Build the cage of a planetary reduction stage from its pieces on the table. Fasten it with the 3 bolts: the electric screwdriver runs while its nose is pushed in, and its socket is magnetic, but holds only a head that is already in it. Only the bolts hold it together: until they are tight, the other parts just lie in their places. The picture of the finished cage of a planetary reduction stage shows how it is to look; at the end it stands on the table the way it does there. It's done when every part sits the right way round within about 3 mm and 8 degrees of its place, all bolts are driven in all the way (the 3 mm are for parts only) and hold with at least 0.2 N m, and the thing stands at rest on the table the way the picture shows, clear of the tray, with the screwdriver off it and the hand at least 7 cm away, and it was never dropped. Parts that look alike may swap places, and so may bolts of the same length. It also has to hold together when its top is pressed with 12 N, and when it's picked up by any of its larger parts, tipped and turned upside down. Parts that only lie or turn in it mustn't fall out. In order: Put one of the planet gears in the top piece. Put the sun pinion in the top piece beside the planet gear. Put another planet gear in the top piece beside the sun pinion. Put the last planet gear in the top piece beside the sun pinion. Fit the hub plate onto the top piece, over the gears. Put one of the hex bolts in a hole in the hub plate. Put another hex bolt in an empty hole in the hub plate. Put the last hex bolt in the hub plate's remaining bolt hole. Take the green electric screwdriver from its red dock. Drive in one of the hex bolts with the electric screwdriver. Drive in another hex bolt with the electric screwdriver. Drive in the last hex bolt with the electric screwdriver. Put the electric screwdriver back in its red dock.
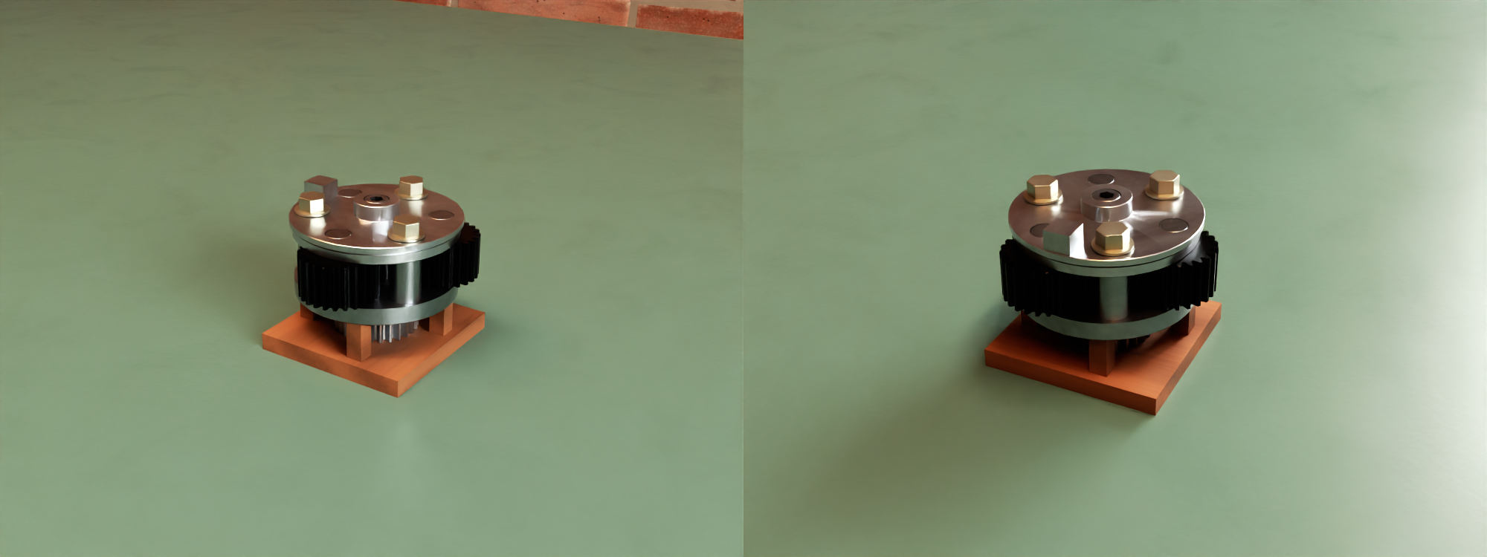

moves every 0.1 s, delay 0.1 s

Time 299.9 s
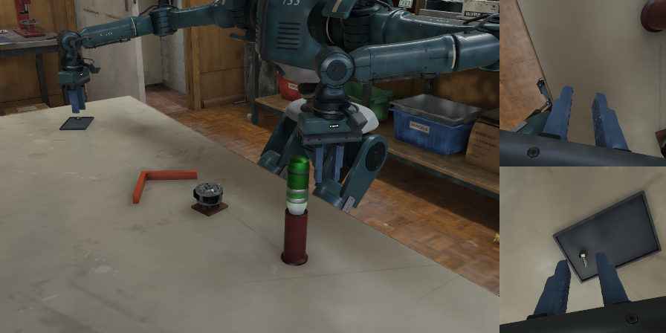C523 R366615633501600500482500402030e431550667 L536599468501600501401501484024e610536474

hold
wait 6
R501501500500500500495
R501503499
R502505499500501500495
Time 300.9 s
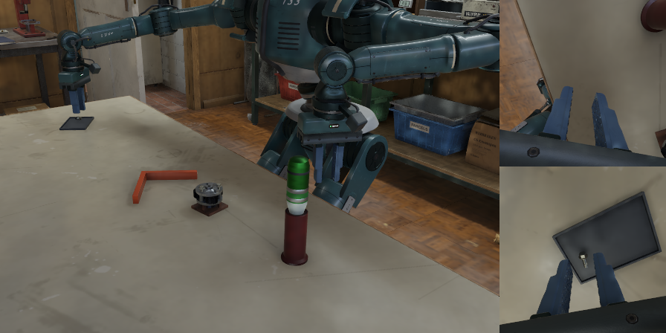C523 R366615633501600500482500402025e431550667 L536599468501600501401501484024e610536474

R503507499
R502507499500501500497
R501506499
R501504499
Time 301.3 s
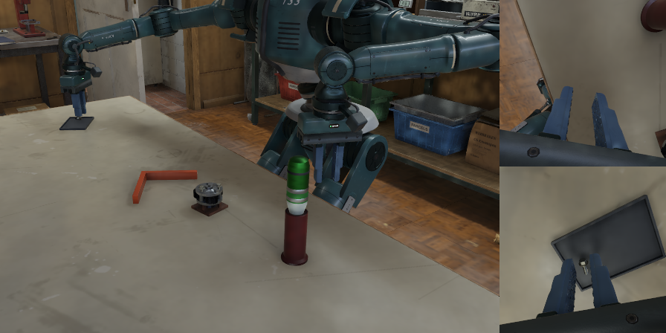C523 R367618632501600500481500402017e431551668 L536599468501600501401501484024e610536474

hold
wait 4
R500501500
R500503500
R500505500
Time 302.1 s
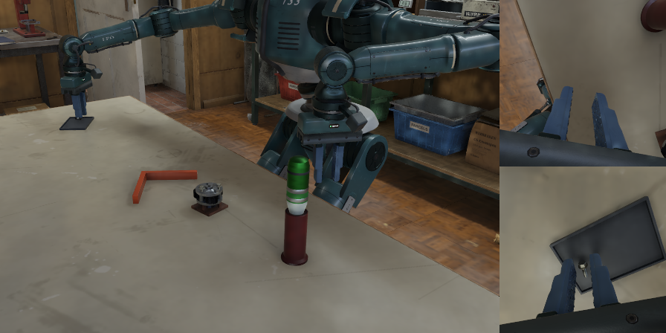C523 R367619632501600500481500402017e431551668 L536599468501600501401501484024e610536474

R499505500
R499505500
R500505500501501501500
R500505500
